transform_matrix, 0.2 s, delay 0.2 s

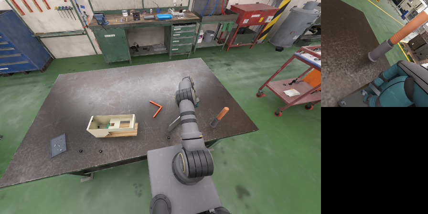R 484 -229 853, -1 0 -100, -85 -52 0, 2, tips 13 34 103, 17 48 105, 3 48 105. Base. Camera 12 144 1551, 58 -12 -81, -20 -98 0
matrix: 0.522 -0.853 -0.005 0.484 -0.853 -0.522 0.002 -0.229 -0.004 0.003 -1.000 0.853; gripper: 0.002; thumb: 0.013 0.034 0.103; index: 0.017 0.048 0.105; middle: 0.003 0.048 0.105
base: 0.000 0.000 0.000

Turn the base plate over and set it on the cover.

matrix: 0.522 -0.853 -0.005 0.485 -0.853 -0.522 0.003 -0.230 -0.005 0.003 -1.000 0.862; gripper: 0.000; thumb: 0.016 0.056 0.091; index: 0.017 0.031 0.097; middle: 0.003 0.041 0.101
